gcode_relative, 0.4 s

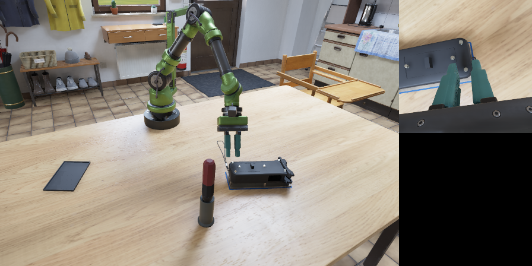R 384 -292 97, 19 -50 -85, -94 -34 0, 21. Camera 453 -982 584, -22 83 -52, 96 28 3

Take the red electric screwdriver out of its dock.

G91 G1 X-7.7 Y-53.6 Z45.7 A4.6 B1.7 C-8.4 S76.4
